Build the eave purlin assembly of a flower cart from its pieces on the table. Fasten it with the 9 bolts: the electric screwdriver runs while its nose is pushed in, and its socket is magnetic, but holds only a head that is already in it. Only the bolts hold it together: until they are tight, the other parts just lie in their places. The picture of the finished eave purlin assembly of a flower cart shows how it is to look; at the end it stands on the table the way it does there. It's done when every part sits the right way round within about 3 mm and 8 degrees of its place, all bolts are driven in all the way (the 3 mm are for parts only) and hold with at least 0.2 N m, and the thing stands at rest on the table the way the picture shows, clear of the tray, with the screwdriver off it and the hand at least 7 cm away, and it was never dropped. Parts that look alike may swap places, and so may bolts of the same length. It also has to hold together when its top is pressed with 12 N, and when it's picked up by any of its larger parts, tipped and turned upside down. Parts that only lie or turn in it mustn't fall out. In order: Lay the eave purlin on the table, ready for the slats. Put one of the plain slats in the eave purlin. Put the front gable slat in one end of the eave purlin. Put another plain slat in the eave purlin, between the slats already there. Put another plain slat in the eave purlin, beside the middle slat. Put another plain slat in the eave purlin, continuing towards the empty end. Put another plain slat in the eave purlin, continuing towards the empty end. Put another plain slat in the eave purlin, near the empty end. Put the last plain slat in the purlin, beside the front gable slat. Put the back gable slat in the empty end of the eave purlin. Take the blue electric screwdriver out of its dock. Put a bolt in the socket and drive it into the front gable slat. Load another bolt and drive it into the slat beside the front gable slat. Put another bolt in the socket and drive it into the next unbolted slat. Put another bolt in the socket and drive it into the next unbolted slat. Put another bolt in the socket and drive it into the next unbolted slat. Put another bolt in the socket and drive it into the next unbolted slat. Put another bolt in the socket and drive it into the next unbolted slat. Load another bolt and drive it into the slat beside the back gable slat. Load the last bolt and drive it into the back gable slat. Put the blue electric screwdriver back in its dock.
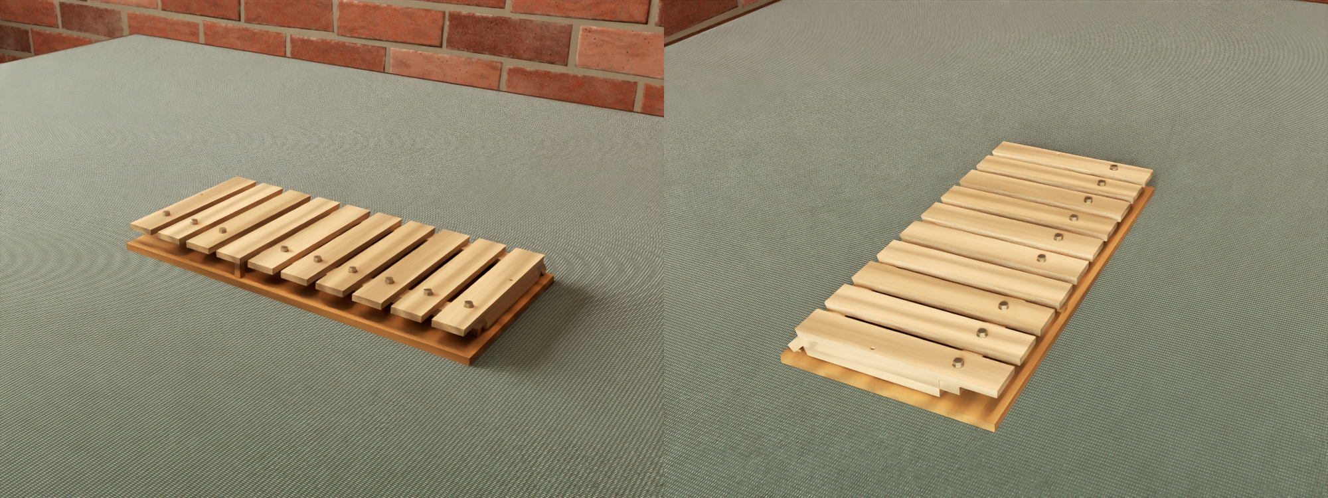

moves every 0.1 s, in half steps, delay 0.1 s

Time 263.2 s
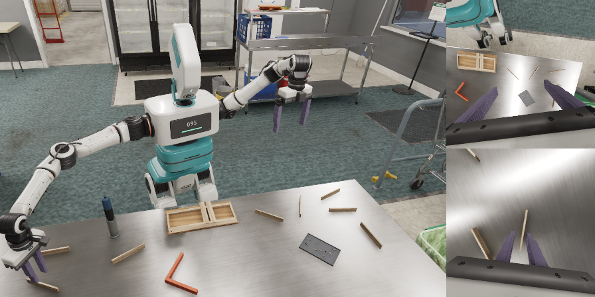C533 R342742408500600500473500404031e351660481 L570642515501600500587499549128e561607583

hold
hold
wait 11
R500502500500500500503
R500508496
R500516494500500500496
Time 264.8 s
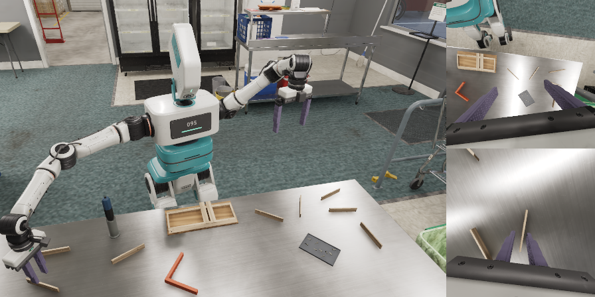C533 R342742408500600500473500404031e351661482 L570642515501600500587499549128e561607583

R501526492
R499532491e520508482
R499534493
R500530496
R501522498
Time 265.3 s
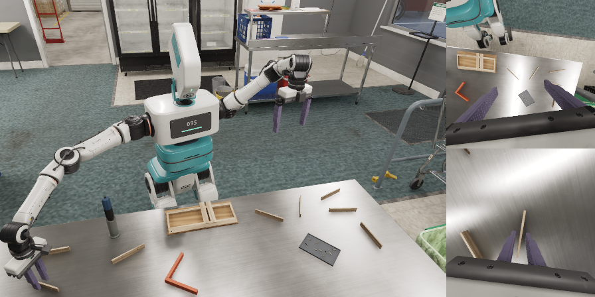C533 R342750406500600500473500404027e355663478 L570642515501600500587499549128e562606583

R500512500
hold
R500502500
R500500500500500500473
hold
hold
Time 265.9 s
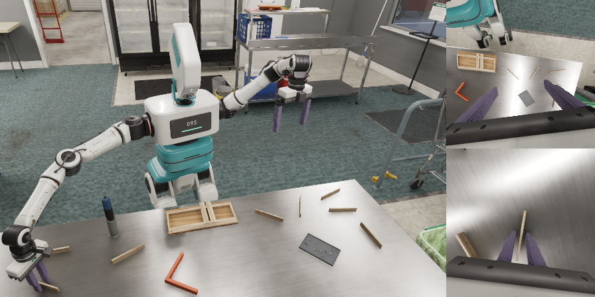C533 R342753406500600500473500404027e356665477 L570642515501600500587499549128e562606583

hold
hold
hold
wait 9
R500498500
R500490500
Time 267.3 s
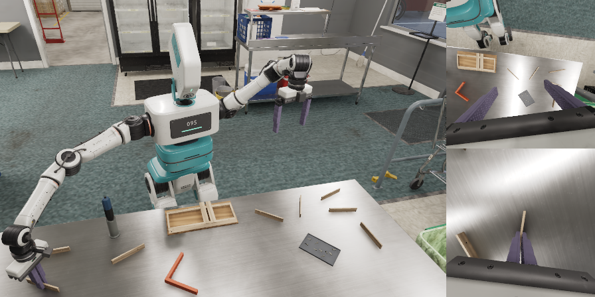C533 R342753406500600500473500404005e356665477 L570642515501600500587499549128e562606583

R506478502
R517468507
R533464515
R554466526
R572474536
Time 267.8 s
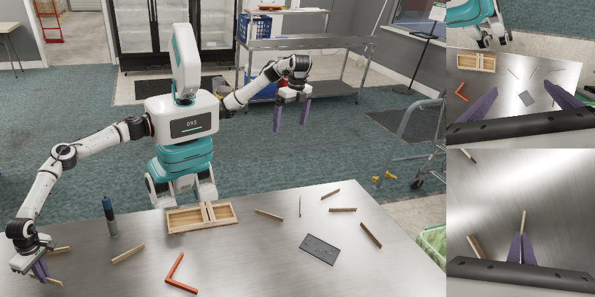C533 R345746408500600499473499404005e352661481 L570642515501600500587499549128e562606583

R583492540
R585508541
R573524534
R552532526
R533536515
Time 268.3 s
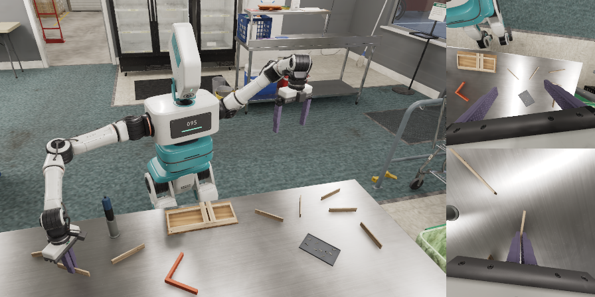C533 R368746418499600499473499404005e345660488 L570642515501600500587499549128e562606583

R517532507
R506524502
R500514500503500499500
R498506499510500497500
R498502499515500495500e529492471
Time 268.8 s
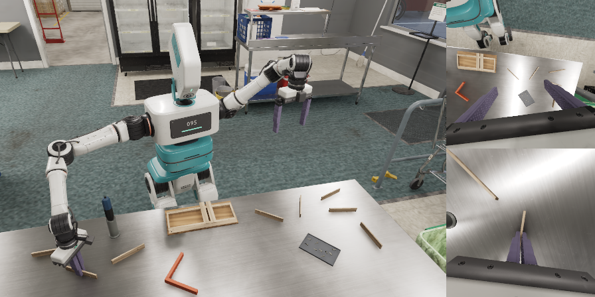C533 R371753420501600502473502404005e346661486 L570642515501600500587499549128e562606583

R498502499522500494500 Le496504498
R498500499527500492500e559506451
R499500497527500492500 Le497506497
R500502496522500494500e565516457
R500502500514500497500
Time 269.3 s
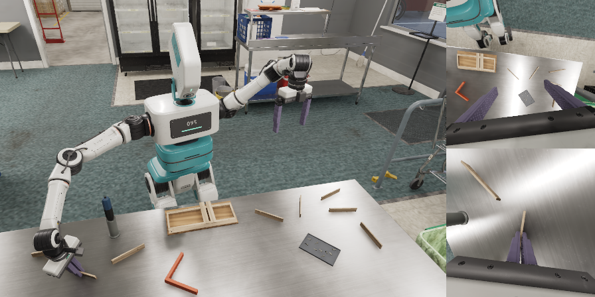C533 R370752419507597522474523406005e359662475 L570642515501600500587499549128e562606583

R500500500507500499515
R498500499502500501505
R499500497500500500509
R498500495
R500498494500500500513
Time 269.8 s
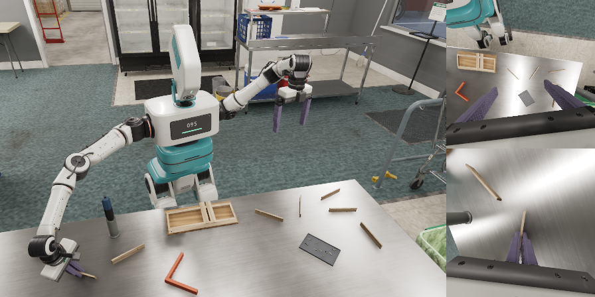C533 R370752419509595529474531408009e366665471 L570642515501600500587499549128e561607582

R500498496
R500498496499500502506
R499498493
R497498492500500500505
R498498495
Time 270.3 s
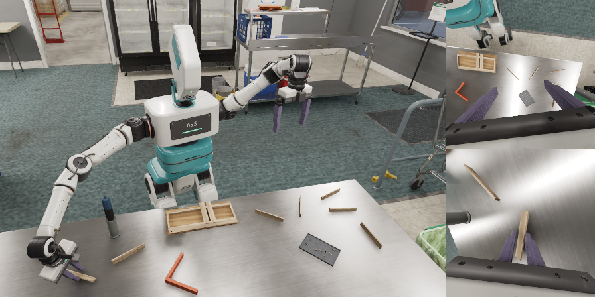C533 R370752417508595529474530408030e368666470 L570642515501600500587499549128e561608582

R500498496500500500503
R499498497
R497500497
R497500497495500502500
R498500499488498504503
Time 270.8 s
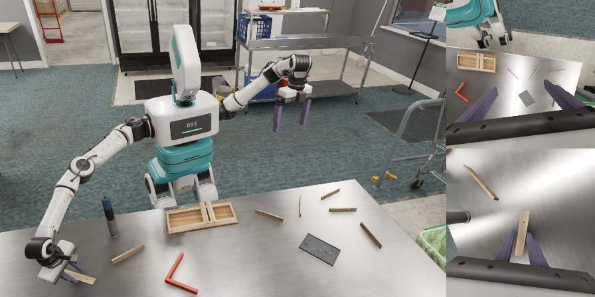C533 R369752416508595529474530408033e371667468 L570642515501600500587499549128e561608582

R499500502480500507500
R500498500474500507500
R501498498472500506500
R502498501474500507500
R502498501481500505500
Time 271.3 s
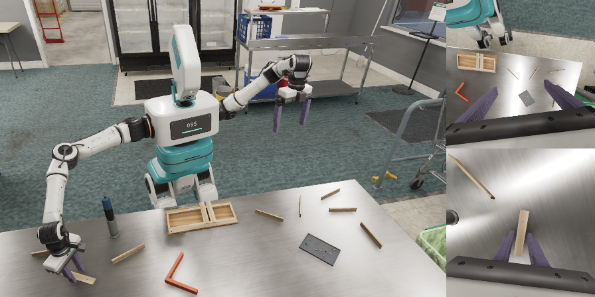C533 R369751416502600507473508404036e354660479 L570642515501600500587499549128e561608582

R502498501488500502505
R502500501496500500500
hold
hold
R500500500500500500497
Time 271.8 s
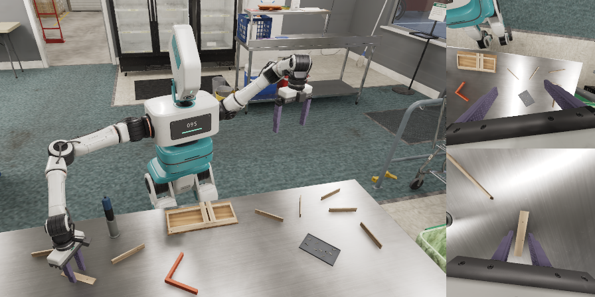C533 R370751416500600499473500404041e348659484 L570642515501600500587499549128e561608582

hold
hold
R500500500500500500507
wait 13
R500500500500500500503
R498506499
R498512499500500500496
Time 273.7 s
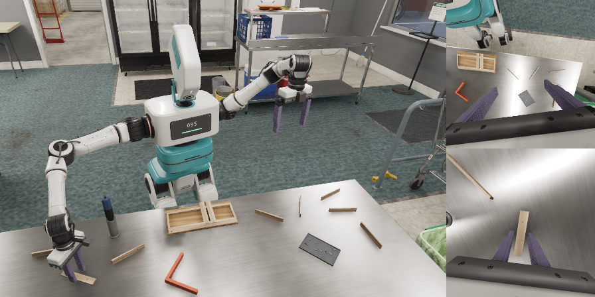C533 R370751416500600499473499404039e348659484 L570642515501600500587499549128e561608582

R498516499
R498514499
hold
R500502500
R500500500500500500466
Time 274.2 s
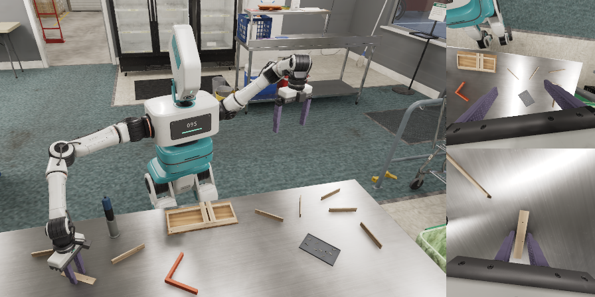C533 R369754416500600499473500404034e349660484 L570642515501600500587499549128e561608582

hold
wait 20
R500498500
R500492500
R502482501
R510472506500496500500
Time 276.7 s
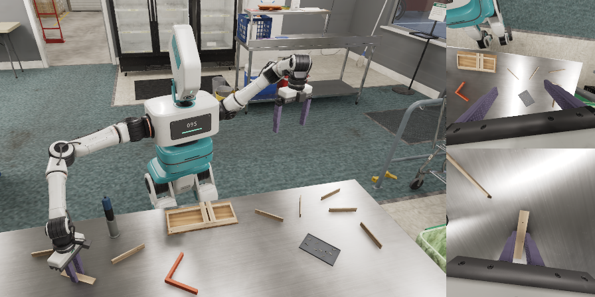C533 R369754416500600500473500404023e348660484 L570642515501600500587499549128e561608582

R524464516500490500500
R541462526500482500500
R555464533502476501500
R571470544502472501500
R578478551502468501500
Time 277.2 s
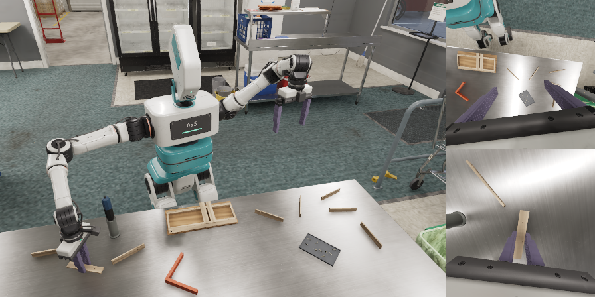C533 R378744421500600499486499401023e345659487 L570642515501600500587499549128e561608582

R583482551501464498500
R585484550501464498500
R585486552503466499500
R585488552503466499500e522482479
R585492552501466498500
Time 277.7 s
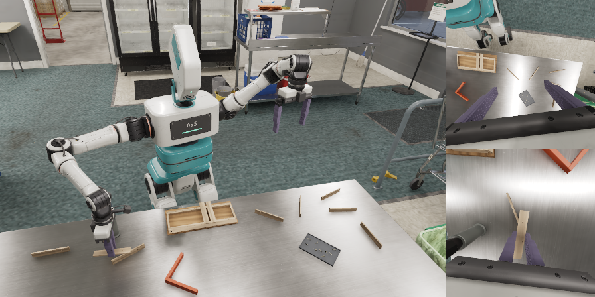C533 R401739435500600499518499402023e347658486 L570642515501600500587499549128e561608582

R585496552500464500500
R585498552502464501500
R585498552503466499500
R585498552501466498500e550482467
R585498550501466498500
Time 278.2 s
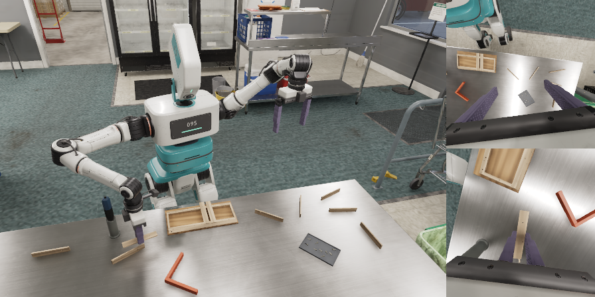C533 R424738449499600500550500413023e356654477 L570642515501600500587499549128e561607582

R585496550501466498500
R587496553501464498500
R585496552500464500500
R584496554500466500500e583482471
R585496552501466498500
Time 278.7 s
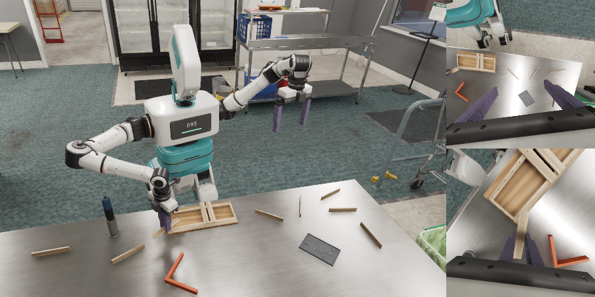C533 R448737464500600499576500435023e376649468 L570642515501600500587499549128e561607582

R583496551501464498500
R583496551503464499500
R583496551501466498500
R585498552501466498500e593494499
R585500550501466498500
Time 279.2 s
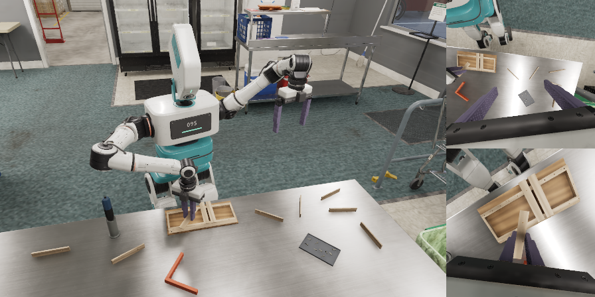C533 R471736478500600500593500463023e400647463 L570642515501600500587499549128e561607582

R585502550500466500500
R585506552500464500500
R585510550501464498500
R584512549501466498500
R582514548499468497500
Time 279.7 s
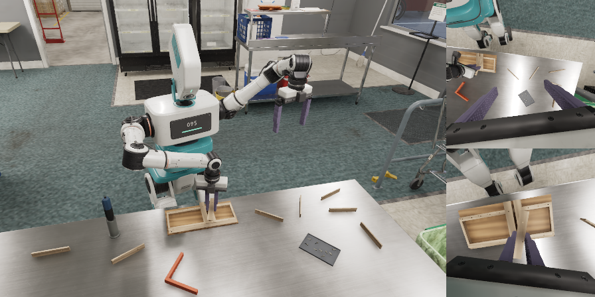C533 R494737492499600500600501496023e427649467 L570642515501600500587499549128e561607582

R575514544499470497500
R558516537501474498500e559512530
R543518526501482498500
R526522515499490497500
R512522507499494497500
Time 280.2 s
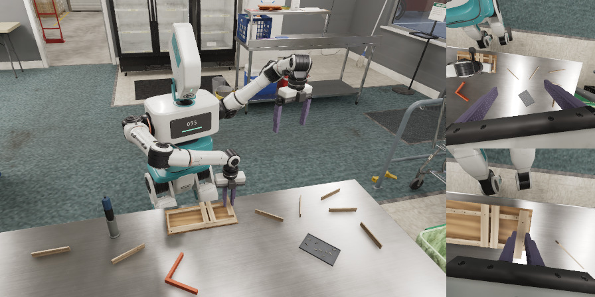C533 R512741503499600500598501522023e446653475 L570642515501600500587499549128e561606583

R506520502
R502518501
R500512500
R500508500
hold
